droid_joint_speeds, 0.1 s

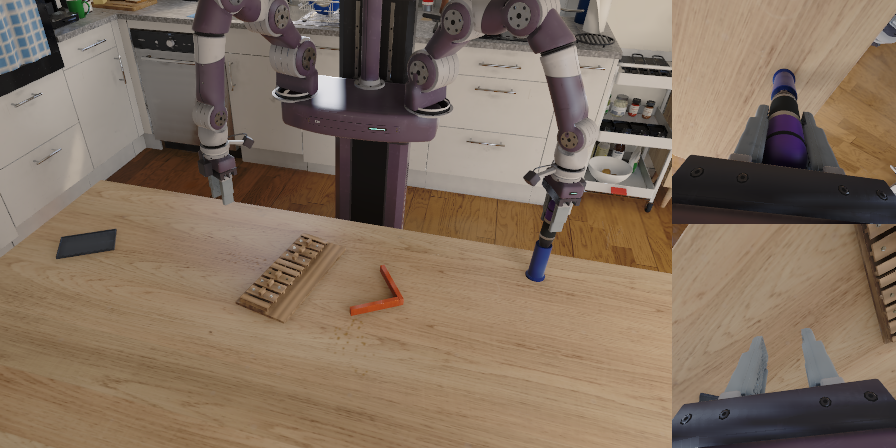R joints 18 37 12 120 0 10 12, 369 -288 157, 0 0 -100, 51 86 0, 40. L joints 57 31 32 87 0 30 53, 282 526 171, 0 0 -100, -94 -34 0, 35. Torso joints 773. Base. Camera 1378 308 876, -78 -22 -58, -27 96 0

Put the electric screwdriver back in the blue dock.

[0.00, 0.00, 0.00, 0.00, 0.00, 0.00, 0.00, 0.57, 0.00, 0.00, 0.00, 0.00, 0.00, 0.00, 0.00, 0.73, 0.000, 0.000, 0.000, 0.00]
